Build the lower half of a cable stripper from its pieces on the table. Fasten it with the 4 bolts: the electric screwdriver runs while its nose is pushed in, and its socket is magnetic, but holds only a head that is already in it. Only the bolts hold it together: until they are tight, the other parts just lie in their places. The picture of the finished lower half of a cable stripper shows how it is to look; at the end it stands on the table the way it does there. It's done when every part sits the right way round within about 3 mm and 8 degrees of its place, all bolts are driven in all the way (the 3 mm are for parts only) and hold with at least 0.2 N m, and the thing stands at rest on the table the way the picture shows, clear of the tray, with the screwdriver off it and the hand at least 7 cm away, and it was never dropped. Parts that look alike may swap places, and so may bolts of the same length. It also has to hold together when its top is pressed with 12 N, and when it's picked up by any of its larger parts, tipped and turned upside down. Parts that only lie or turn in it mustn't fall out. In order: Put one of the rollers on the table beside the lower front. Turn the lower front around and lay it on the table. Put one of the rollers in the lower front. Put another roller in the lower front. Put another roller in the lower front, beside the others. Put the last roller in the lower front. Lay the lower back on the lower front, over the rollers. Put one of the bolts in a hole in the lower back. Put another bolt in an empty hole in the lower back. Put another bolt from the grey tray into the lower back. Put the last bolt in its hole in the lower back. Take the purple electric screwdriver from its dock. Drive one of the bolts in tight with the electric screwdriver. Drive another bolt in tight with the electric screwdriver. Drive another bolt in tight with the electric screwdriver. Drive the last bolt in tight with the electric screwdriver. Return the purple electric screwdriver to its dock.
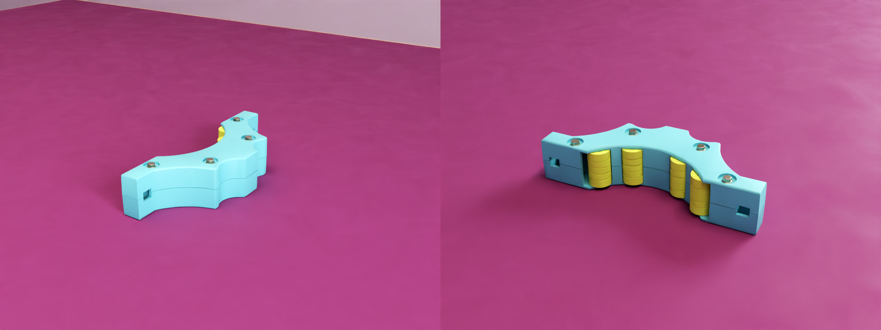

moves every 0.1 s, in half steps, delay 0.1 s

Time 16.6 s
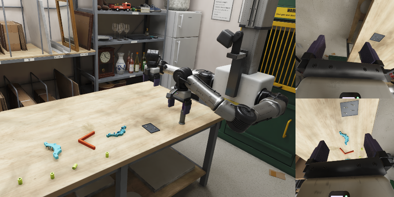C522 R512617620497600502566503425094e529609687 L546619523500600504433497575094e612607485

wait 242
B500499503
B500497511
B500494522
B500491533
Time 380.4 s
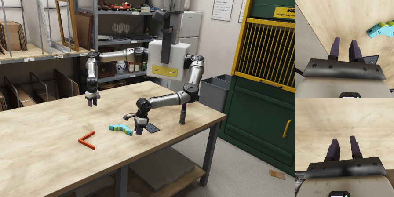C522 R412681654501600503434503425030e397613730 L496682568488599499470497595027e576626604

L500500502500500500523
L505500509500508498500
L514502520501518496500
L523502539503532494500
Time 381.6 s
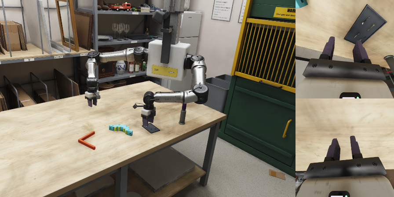C522 R412681654501600503434503425030e397612730 L515684602508600498562497579050e592625601

L528520564493556491500
L520528547495540493500
L515530528496524498500e502504500
L508528513498512498500
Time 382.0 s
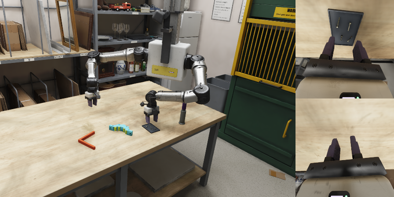C522 R412681654501600503434503425030e397612730 L521688614511599489586496551050e595626600

L503520504
L500512502
hold
L500500500
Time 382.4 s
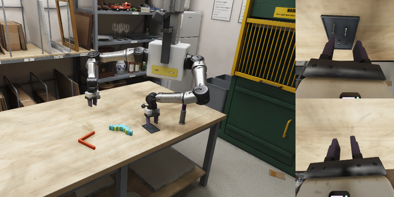C522 R412681654501600503434503425030e397613730 L522692615511599488587496549050e595627601

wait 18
L500500500500500500461
L500496500496498499500
L500494500490496497500
L500498500487494492500
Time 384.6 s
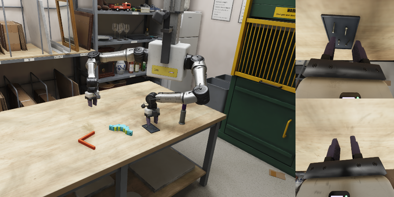C522 R412681654501600503434503425030e397613730 L522691615512598486587496550042e594627601

L502502500483492490500
L502506500483494492500
L502510500487494492500
L502512500491496495500
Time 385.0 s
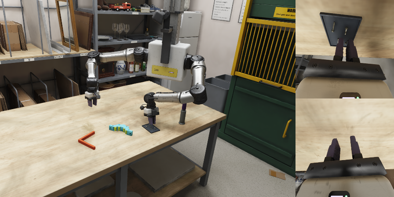C522 R412681654501600503434503425030e397613730 L522692615519595476584497554011e590626601

L500512498
L500512500498500498500
L500512500498498498500
L500510502
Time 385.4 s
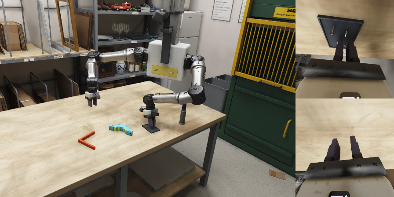C522 R412681654501600503434503425030e397613730 L522695615522594473583497555011e588628602

L500508500
L500508500
L500508500
hold
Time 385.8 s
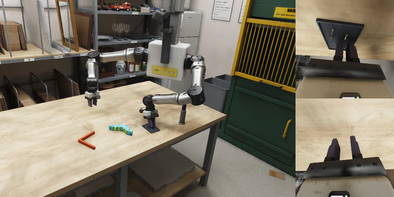C522 R412681654501600503434503425030e397613730 L522697615522594473583497556011e587629602

L500502500
L500502500
L500502500500500500489
hold
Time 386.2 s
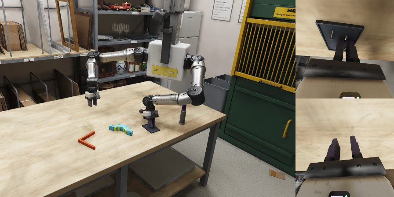C522 R412681654501600503434503425030e397613730 L522698615522594473583497556011e587629602

hold
hold
hold
hold
